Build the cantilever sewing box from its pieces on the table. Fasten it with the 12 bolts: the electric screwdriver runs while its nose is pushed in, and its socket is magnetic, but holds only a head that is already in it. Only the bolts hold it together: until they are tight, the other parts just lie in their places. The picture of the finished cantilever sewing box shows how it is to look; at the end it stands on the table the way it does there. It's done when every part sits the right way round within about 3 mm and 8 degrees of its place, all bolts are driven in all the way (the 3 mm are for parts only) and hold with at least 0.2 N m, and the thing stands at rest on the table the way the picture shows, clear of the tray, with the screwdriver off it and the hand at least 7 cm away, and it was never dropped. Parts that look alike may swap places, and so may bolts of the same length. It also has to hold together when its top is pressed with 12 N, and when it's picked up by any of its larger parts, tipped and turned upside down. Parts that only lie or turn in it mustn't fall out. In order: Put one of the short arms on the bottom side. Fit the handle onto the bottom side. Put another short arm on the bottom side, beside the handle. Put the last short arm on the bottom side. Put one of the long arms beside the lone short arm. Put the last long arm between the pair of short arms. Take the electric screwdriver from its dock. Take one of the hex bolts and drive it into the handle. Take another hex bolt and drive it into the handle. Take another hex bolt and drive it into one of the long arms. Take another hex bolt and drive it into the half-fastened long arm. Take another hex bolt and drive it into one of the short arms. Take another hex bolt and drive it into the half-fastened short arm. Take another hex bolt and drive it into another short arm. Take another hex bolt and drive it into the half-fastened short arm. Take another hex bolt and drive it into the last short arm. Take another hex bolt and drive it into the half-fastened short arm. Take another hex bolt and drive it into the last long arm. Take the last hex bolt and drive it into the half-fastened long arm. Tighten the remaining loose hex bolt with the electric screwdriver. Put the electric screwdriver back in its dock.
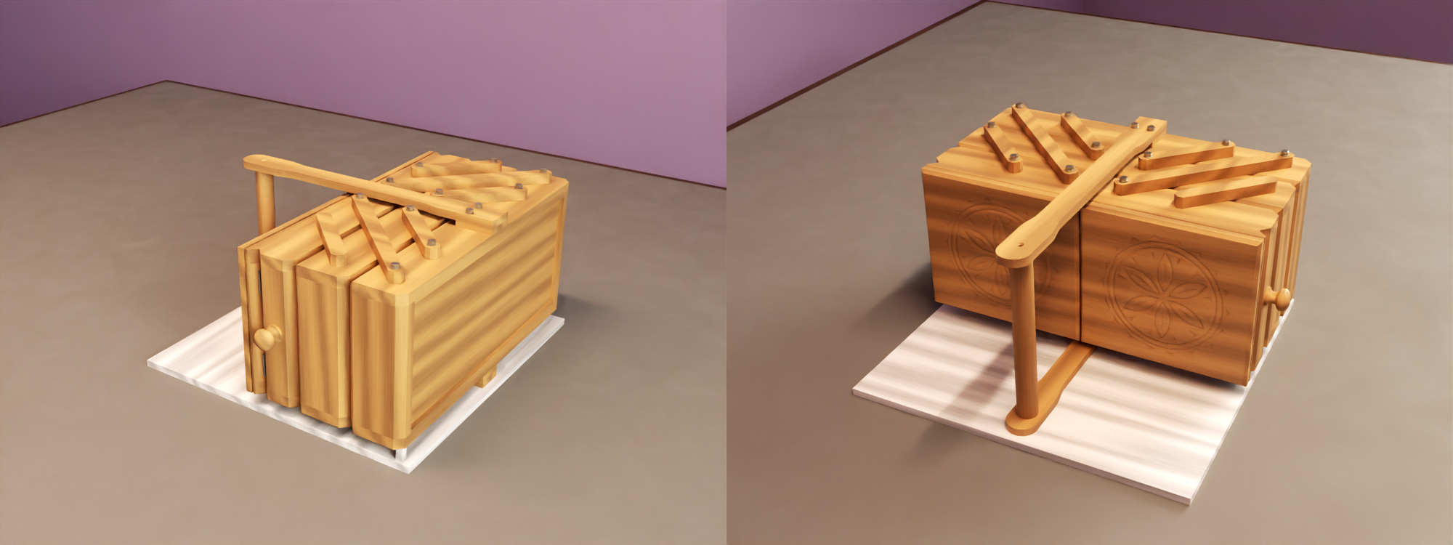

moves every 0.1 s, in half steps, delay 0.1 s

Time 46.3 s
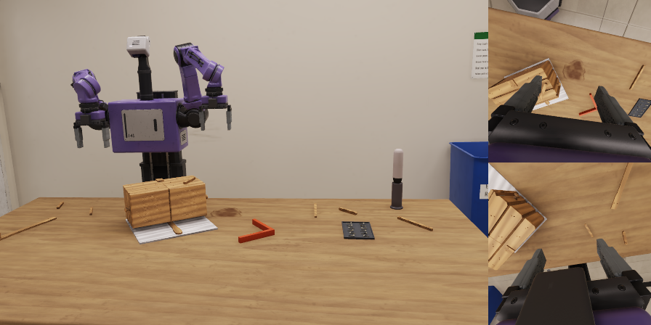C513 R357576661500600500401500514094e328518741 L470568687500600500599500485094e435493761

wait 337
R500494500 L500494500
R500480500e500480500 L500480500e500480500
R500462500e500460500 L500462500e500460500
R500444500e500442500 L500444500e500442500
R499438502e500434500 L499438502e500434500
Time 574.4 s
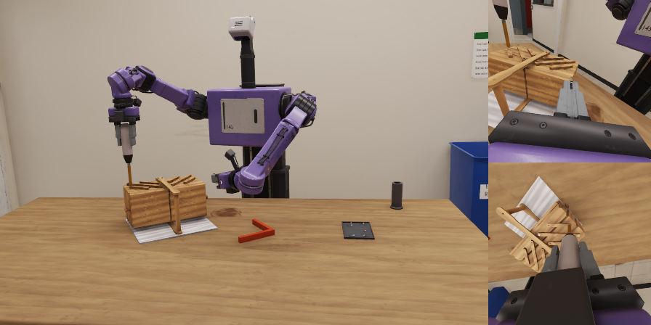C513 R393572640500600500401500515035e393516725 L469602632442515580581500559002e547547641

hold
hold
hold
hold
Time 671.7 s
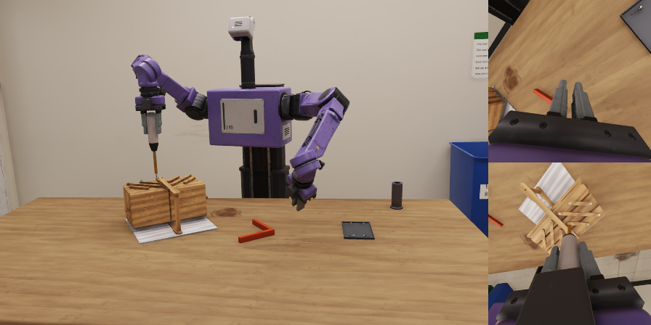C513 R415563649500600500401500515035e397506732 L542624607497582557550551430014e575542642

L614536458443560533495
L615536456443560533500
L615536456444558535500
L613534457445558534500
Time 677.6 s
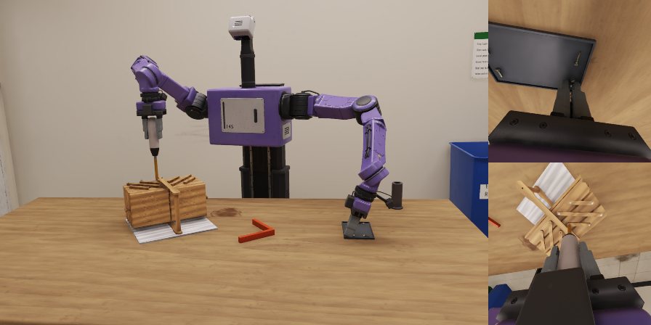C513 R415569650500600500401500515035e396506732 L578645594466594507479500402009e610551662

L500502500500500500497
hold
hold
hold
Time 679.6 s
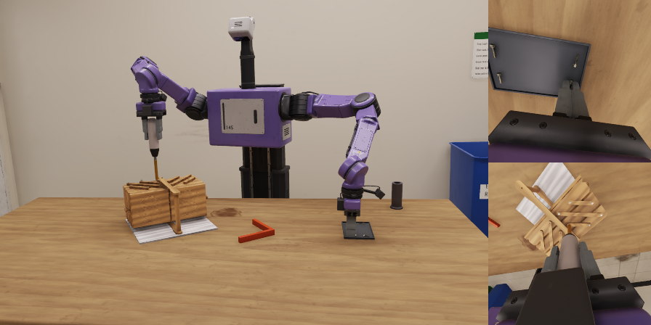C513 R415569650500600500401500515035e396507732 L580646593498600500480500402004e609549660

hold
L500500500500500500495
hold
hold
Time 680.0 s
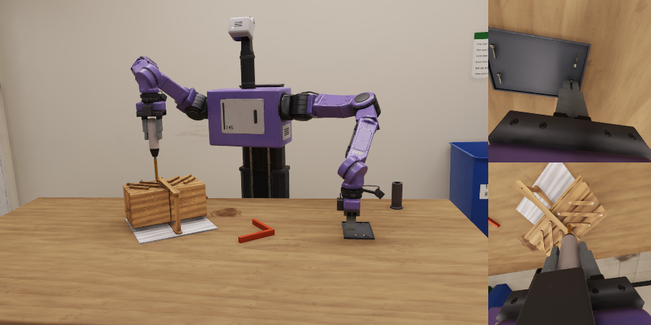C513 R415569650500600500401500515035e396507732 L580646593498600500480500402002e608549660

hold
hold
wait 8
R500500500
R500504500
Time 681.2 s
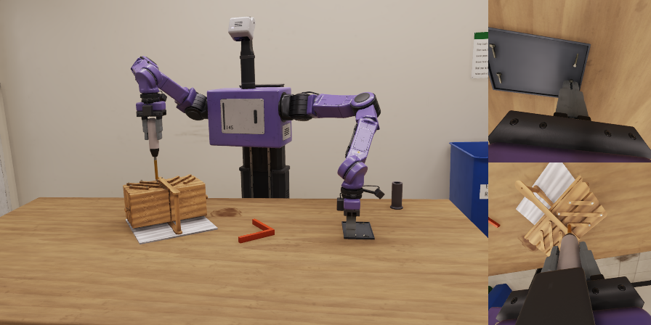C513 R415569650500600500401500515035e396507732 L580646593498600500480500402002e608548660

R500508500
R500508500
hold
hold
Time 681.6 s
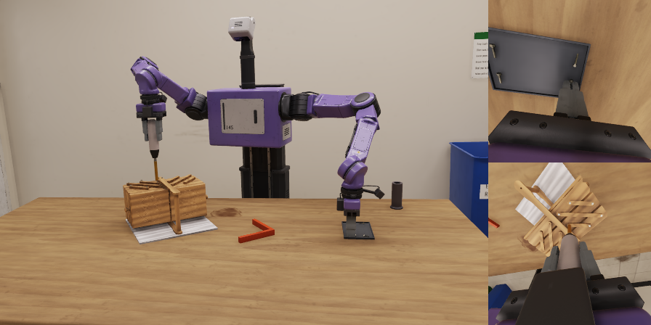C513 R415570650500600500401500515035e396508732 L580646593498600500480500402002e608548660

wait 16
R502500501
R502502501
R499506502
R499510502
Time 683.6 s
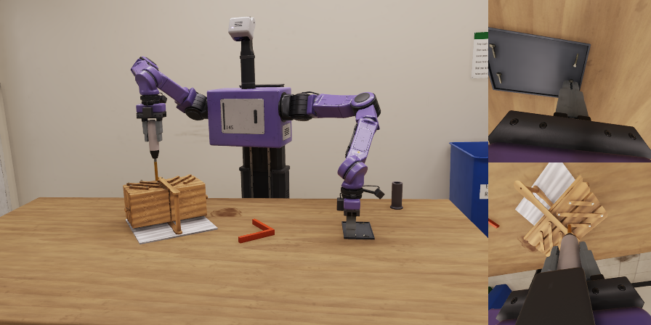C513 R415570650500600500401500515035e396507732 L580646593498600500480500402002e608548660

hold
R498510499
hold
hold
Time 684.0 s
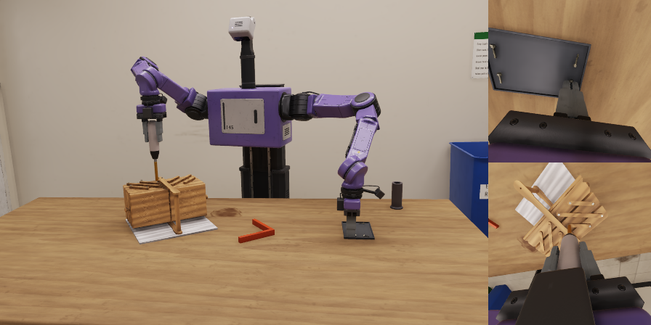C513 R415571650500600499401500515035e395508732 L580646593498600500480500402002e608548660

hold
R499506502
hold
hold
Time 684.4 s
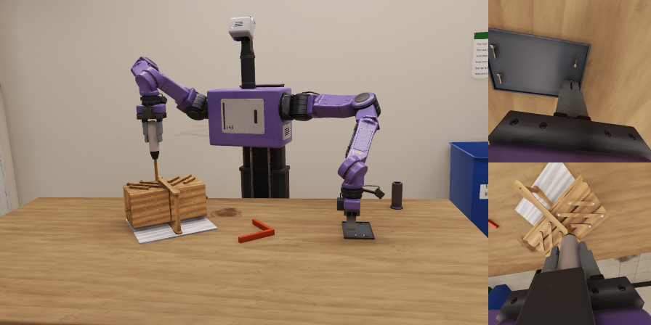C513 R415571650500600500401500515035e395508732 L580646593498600500480500402002e608549660

hold
hold
hold
hold
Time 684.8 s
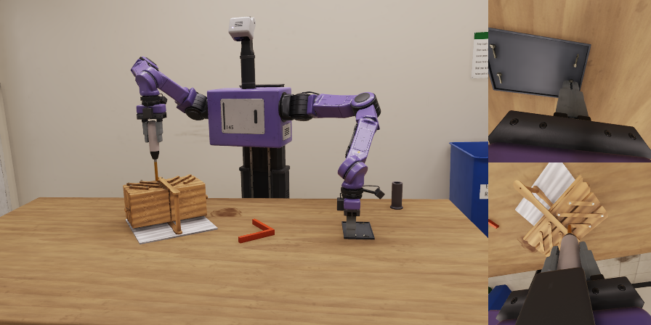C513 R415571650500600499401500515035e395508732 L580646593498600500480500402002e608549660

hold
hold
hold
hold
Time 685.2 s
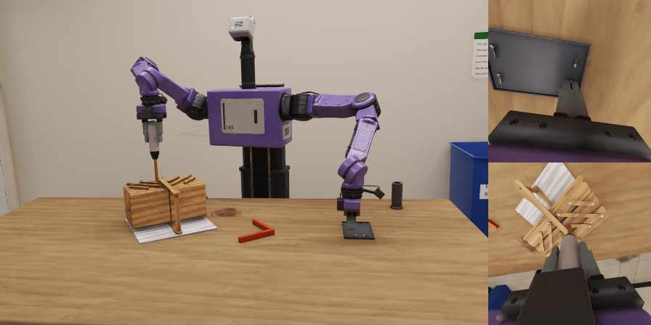C513 R415571650500600499401500515035e395508732 L580646593498600500480500402002e608549660

hold
hold
hold
hold
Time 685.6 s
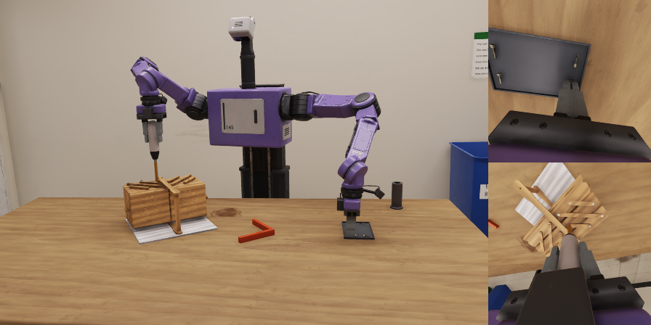C513 R415571650500600499401500515035e395508732 L580646593498600500480500402002e608549660

hold
hold
hold
hold
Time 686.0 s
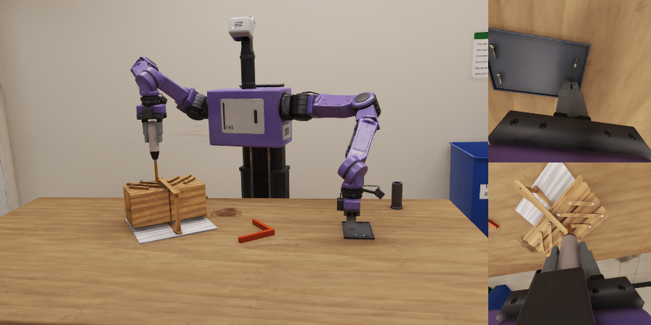C513 R415571650500600499401500515035e395508732 L580646593498600500480500402002e608549660

R500506500e493506496 L500492500
R500508500 L497480501
L485466506506492497500
R497510501 L469454515514482492500
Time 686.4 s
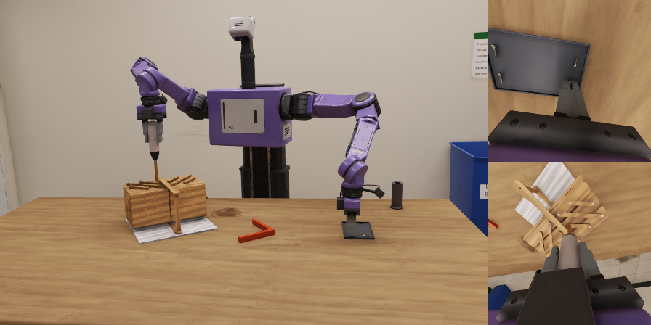C513 R415571650500600500401500515035e395508732 L580645593498600500480500402002e609548660

L445454525524470486500e464478469
L424458531532460479500
L411464538539454475500
R500508500 L402466542541450475500
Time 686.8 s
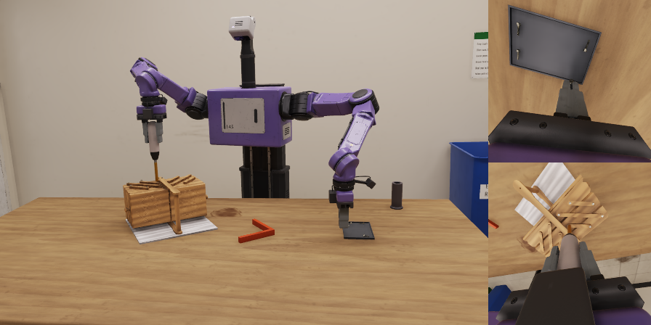C513 R415572650500600499401500515035e394508732 L573638596503599510493511401002e605544657

L398466545542448473500e396480441
R500508500 L395466545542448473500
L394466544542448473500
L395466543542448473500
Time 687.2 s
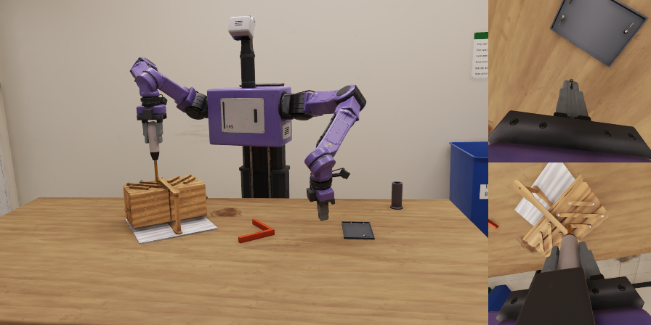C513 R415572650500600499401500515035e394508732 L557632603511593535524531408002e589540647

L395464543542448473500
L396464541542448473500
L396464541541448475500
L393464542541448475500
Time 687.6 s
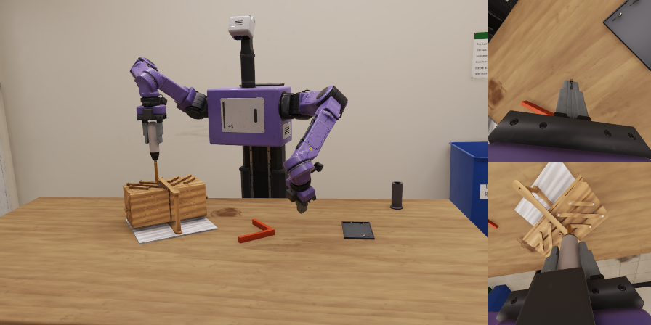C513 R415572650500600499401500515035e394508731 L539626611510579561557545432002e567542641

L389462540541448475500e421538493
R499508502 L389462540543448476500
L389464540543448476500
L388462539543448476500
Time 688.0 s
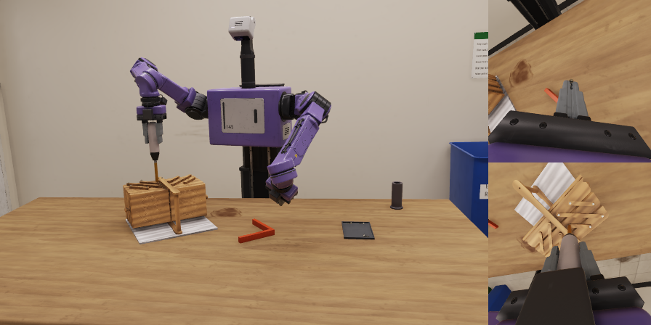C513 R415572650500600499401500515035e394509732 L524621617502564576577548458002e557546640

R500508500 L386462538542446473500
L387462536542446473500
L386462533542446473500
L387464532544446474500
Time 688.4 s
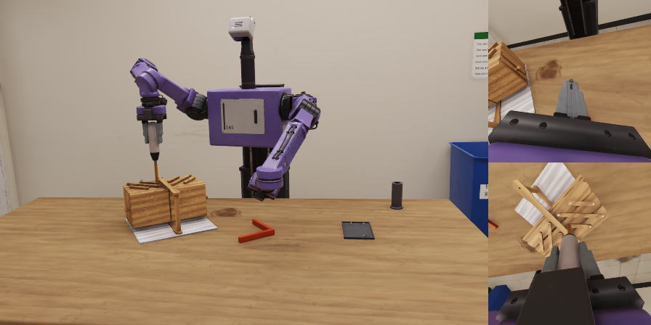C513 R415572650500600499401500515035e394509732 L503614623483544588592539498002e548552640

L387462532543446476500
L388462530543446476500
R500508500 L389464528541446475500
L391466525542446473500
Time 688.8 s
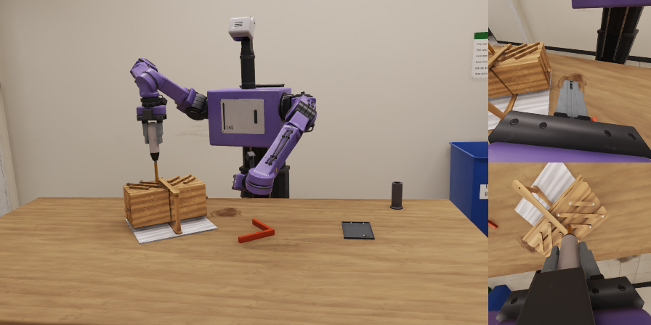C513 R415572650500600499401500515035e394509732 L485608629463527589592523532002e546552641

L404472521536454476500
L423478515528462481500
L451486510517476489500
L475492504508486493500
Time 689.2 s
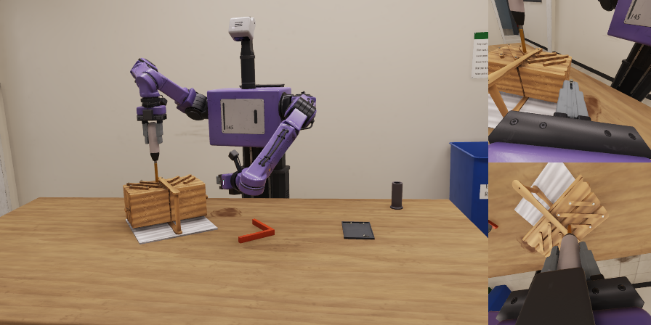C513 R415573650500600499401500515035e395509732 L471603632445516582583503555002e546548641

hold
L496500498
hold
R500508500
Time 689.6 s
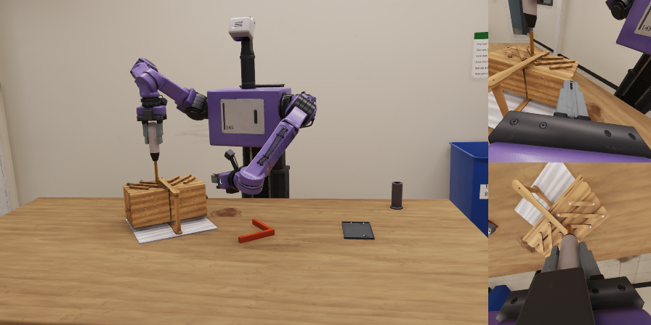C513 R415573650500600499401500515035e395509732 L469603633442516580581500559002e547547641

hold
hold
hold
hold
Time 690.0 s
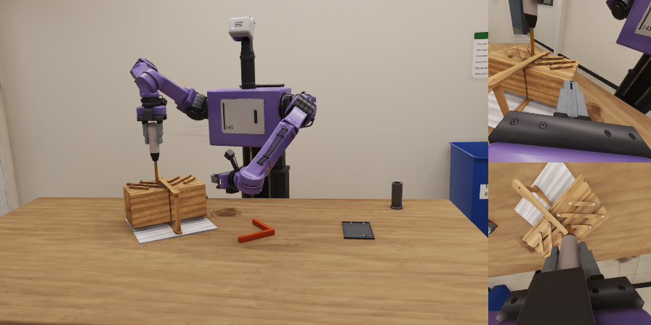C513 R415573650500600499401500514036e394509731 L469603633442516580581500559002e547547641

hold
hold
R497508501
hold
hold
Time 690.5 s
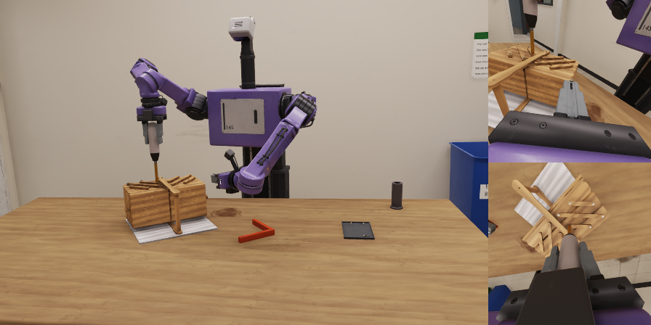C513 R415573650500600499401500515036e394509732 L469603633442516580581500559002e547547641

R500508500
hold
hold
hold
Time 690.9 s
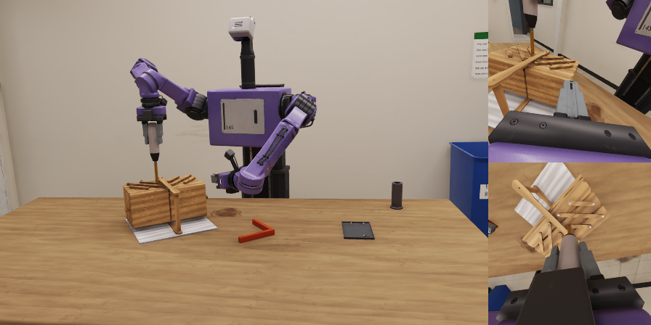C513 R415573650500600499401500515036e394509732 L469603633442516580581500559002e547547641

hold
hold
hold
hold
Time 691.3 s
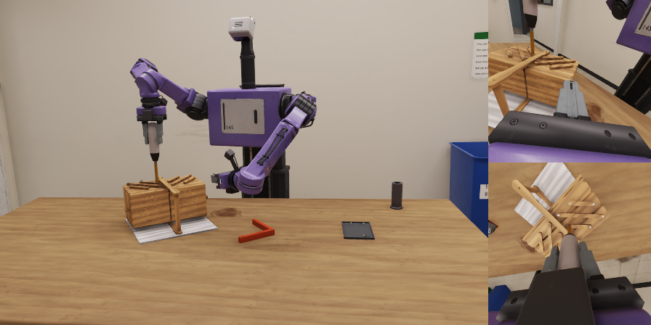C513 R415573650500600499401500515036e394509732 L469603633442516580581500559002e547547641

hold
hold
hold
hold
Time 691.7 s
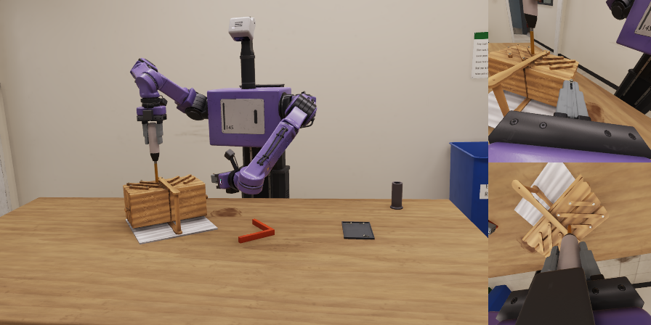C513 R415573650500600499401500515036e394509732 L469603633442516580581500559002e547547641

hold
hold
hold
R500504500
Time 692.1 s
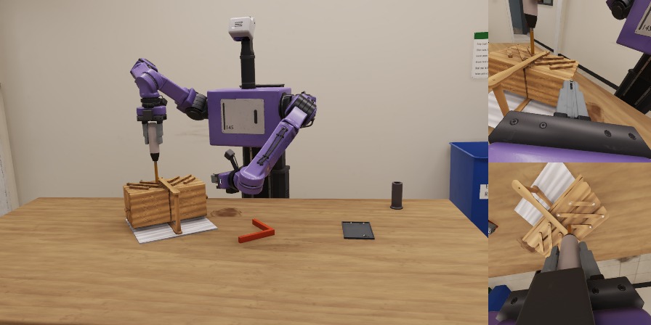C513 R415573650500600499401500515036e394509732 L469603633442516580581500559002e547547641

R498492499
R496480500
R486474504
R472472510
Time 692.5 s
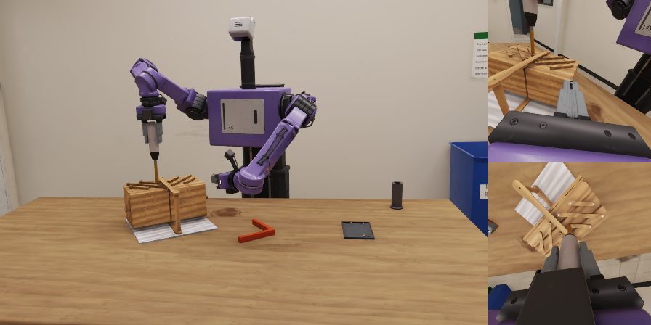C513 R415572650501600500401501515036e395509732 L469603632442516580581500559002e547547641

R440468522
R417470530
R418478528e468510537
R434486521
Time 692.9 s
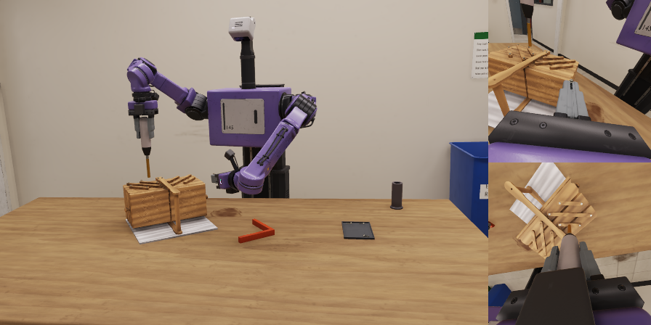C513 R405567653500600500401500515036e393508736 L469603632442516580581500559002e547547641

R463494514
hold
R496496503
hold
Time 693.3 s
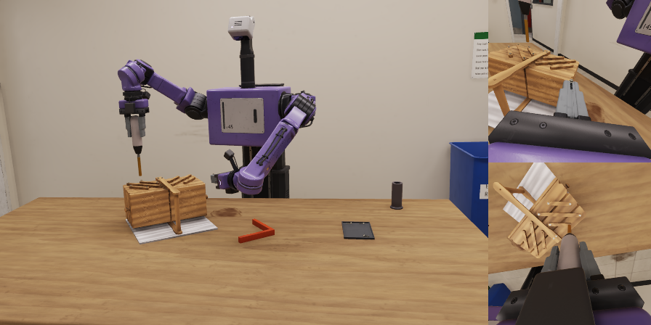C513 R399566655501600500401501515036e389510739 L468603632442516580581500559002e546547641

hold
hold
hold
hold
hold
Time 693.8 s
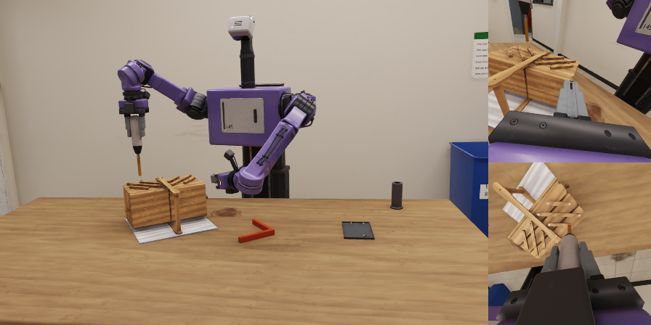C513 R399566655500600500401500515036e389510739 L469603632442516580581500559002e546547641

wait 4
R503498504
R503502506
R504506509
R503510506
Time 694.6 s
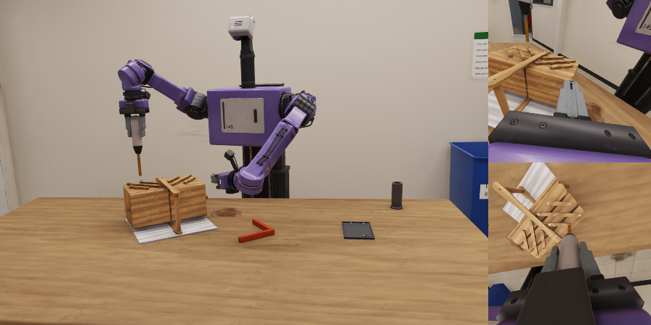C513 R399567655500600500401500515036e389510739 L469603632442516580581500559002e546547641

R503510504
R502512501
R502514501
R502514501
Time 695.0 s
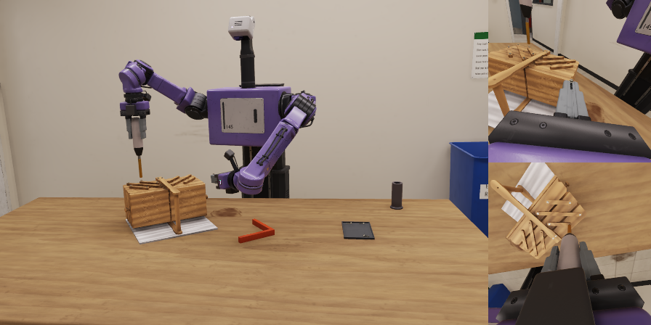C513 R399569656500600500401500515036e389510740 L469603632442516580581500559002e546547641

R502510501
hold
hold
R502500501
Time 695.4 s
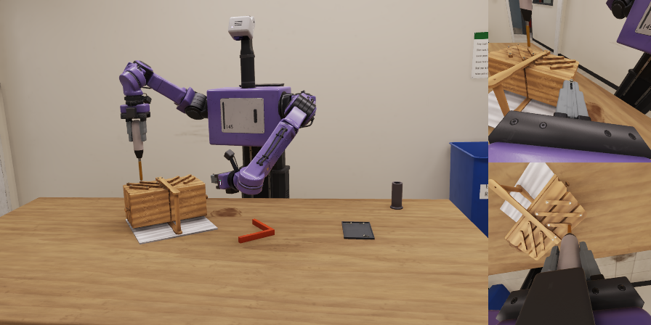C513 R399571656500600500401500515036e389511740 L468603632442516580581500559002e546547641

hold
hold
hold
hold
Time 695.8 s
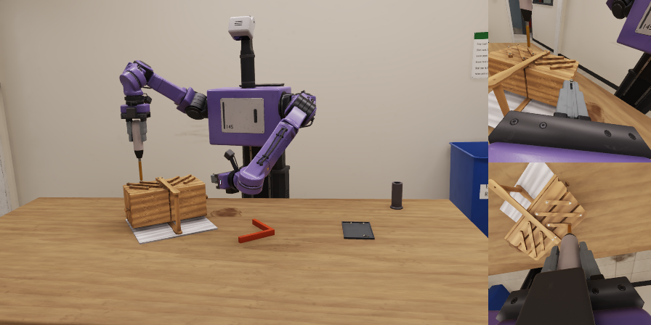C513 R399571656500600500401500515036e389511740 L469603632442516580581500559002e546547641

hold
hold
R500504500
R500508500
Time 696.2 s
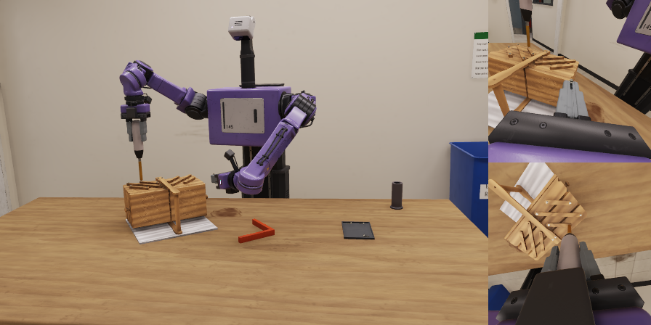C513 R399571656500600500401500515036e389511740 L469603632442516580581500559002e546547641

R500512500
R500514500
R500514500
hold
